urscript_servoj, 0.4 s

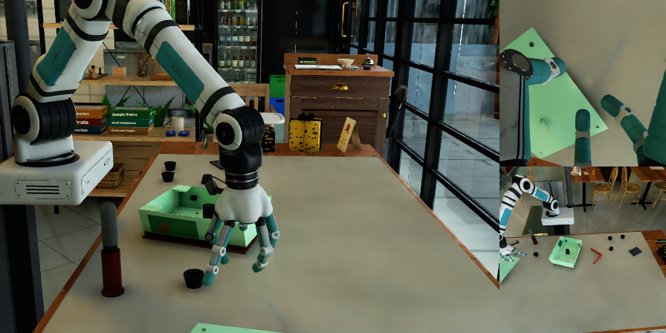R joints 36 34 95 5 49 -24, 538 -322 134, 6 4 -100, 96 -26 5, 52, tips 0 -41 147, 113 -36 129, 17 24 147, -18 24 147, -113 -36 129. Torso joints 634. Base. Camera 534 -1257 573, 1 96 -27, 100 0 2
servoj([0.6244, 0.5958, 1.6600, 0.0934, 0.8568, -0.4204])
rq_move(172)
set_thumb([0.000, -0.041, 0.147])
set_index([0.113, -0.036, 0.129])
set_middle([0.017, 0.024, 0.147])
set_ring([-0.018, 0.024, 0.147])
set_little([-0.113, -0.036, 0.129])
set_torso([0.634])
set_base([0.000, 0.000, 0.0000])

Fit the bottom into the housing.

servoj([0.6795, 0.6947, 1.5405, 0.0955, 0.8571, -0.0221])
rq_move(208)
set_thumb([0.000, -0.023, 0.147])
set_middle([0.012, 0.017, 0.147])
set_ring([-0.012, 0.017, 0.147])
set_base([0.000, 0.000, -0.0001])
